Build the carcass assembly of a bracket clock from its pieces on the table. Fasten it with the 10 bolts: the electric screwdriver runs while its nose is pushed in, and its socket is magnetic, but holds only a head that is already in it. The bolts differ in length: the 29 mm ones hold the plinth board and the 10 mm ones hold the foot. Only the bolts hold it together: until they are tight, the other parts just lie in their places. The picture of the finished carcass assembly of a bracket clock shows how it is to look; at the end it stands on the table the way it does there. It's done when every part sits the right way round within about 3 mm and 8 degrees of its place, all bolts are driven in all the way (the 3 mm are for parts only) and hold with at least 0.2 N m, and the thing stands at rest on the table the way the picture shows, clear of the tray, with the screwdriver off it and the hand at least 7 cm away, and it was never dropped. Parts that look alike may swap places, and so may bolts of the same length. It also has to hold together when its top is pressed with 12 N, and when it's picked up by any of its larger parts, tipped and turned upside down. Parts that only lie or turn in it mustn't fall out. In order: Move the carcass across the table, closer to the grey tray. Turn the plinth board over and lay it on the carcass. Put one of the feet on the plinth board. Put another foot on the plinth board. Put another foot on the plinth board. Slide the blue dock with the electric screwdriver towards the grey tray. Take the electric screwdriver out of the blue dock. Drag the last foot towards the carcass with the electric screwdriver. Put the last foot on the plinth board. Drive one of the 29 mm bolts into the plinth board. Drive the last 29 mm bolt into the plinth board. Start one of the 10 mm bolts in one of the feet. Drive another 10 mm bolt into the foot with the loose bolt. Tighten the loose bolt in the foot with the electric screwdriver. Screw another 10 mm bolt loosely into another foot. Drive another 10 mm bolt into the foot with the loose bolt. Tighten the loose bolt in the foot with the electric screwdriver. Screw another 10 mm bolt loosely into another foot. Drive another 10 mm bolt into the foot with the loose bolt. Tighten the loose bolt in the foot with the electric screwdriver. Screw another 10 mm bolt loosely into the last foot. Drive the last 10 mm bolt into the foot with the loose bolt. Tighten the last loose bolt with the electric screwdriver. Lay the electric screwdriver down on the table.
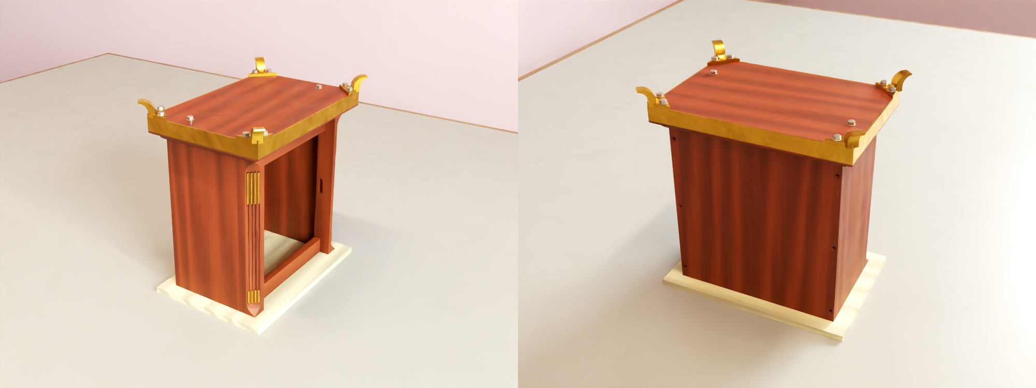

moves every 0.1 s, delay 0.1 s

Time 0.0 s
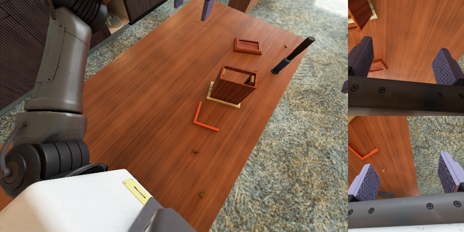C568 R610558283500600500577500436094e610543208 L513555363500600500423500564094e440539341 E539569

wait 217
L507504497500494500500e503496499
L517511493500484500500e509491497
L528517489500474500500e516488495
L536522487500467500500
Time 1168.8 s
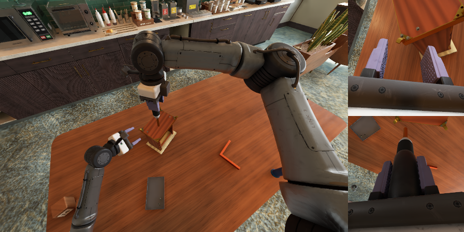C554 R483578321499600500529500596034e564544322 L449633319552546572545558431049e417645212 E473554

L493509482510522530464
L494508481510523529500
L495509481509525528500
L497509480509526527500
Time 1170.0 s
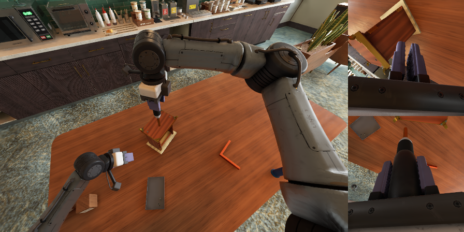C554 R484578321499600500529500596034e565544322 L446644294547579538414551501008e390626204 E473554

L506509478507534517500
L506508478507535515500
L507509478506536513500
L507509478506536512500
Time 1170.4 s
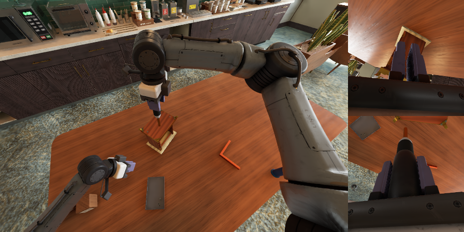C554 R484578321499600500529500596034e565544322 L449647284544587524418528549008e386622204 E473554

L509510478506536511500
L510510478505537509500
L510509479505537508500
L511509479504538507500
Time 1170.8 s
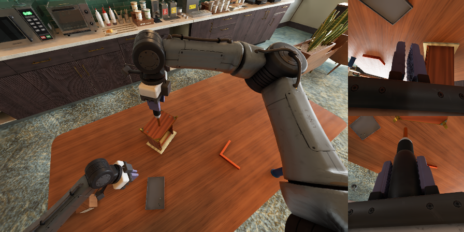C554 R484578321499600500529500596034e565544322 L453652274539592508452512587008e385619206 E473554

L512510479504538505500
L512510480503538503500
L512511480502538502500
L513511480502538501500
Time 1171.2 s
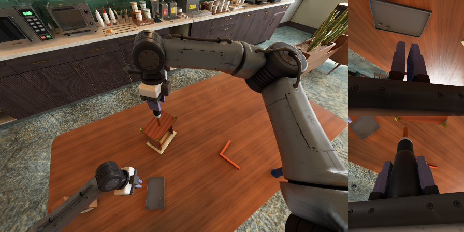C554 R484578321499600500529500596034e565544322 L458656265533594493506505600008e385618209 E473554

L515513479502538500500
L516513479501539499500
L518515478500538498500
L521517478500537497500
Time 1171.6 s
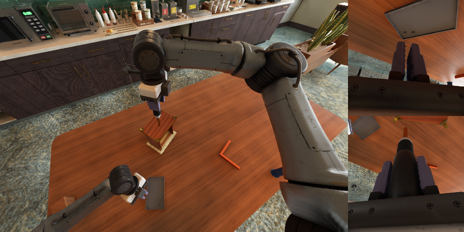C554 R484578321499600500529500596034e565544322 L464661256525594478558503581008e388619214 E473554

L527521477499532496500
L531525477499525496500
L530527479499514498500
L526526483500505499500
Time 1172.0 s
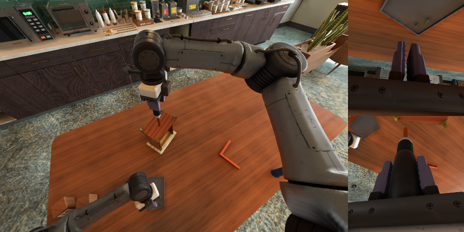C554 R484578321499600500529500596034e565544322 L475671246519593467587500550008e395624219 E473554

L516523491500501500500
L507520497
L501512500
hold
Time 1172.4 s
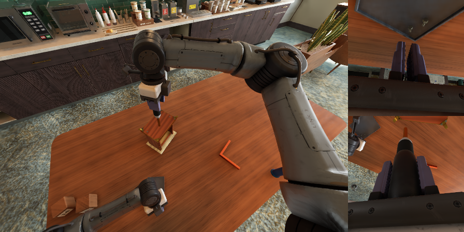C554 R484578321499600500529500596034e565544322 L481680242518593466588500548008e401631219 E473554

hold
hold
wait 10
L500503500
L500508501500499500500
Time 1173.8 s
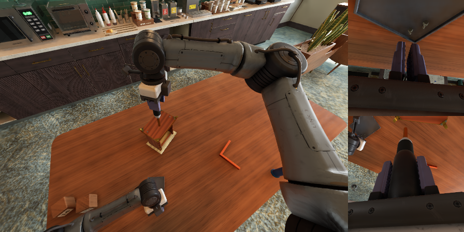C554 R484578321499600500529500596034e565544322 L481681242518593467588500548008e402631219 E473554

L500510501
L500509500
L500507500
L500505501
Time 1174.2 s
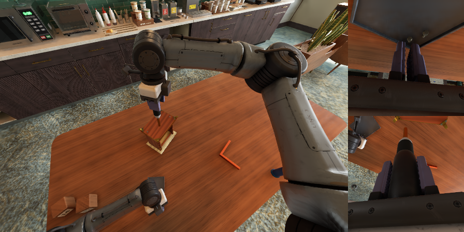C554 R484578321499600500529500596034e565544322 L481684243518593467587500549008e402632218 E473554

L500504501
hold
L500501500
hold
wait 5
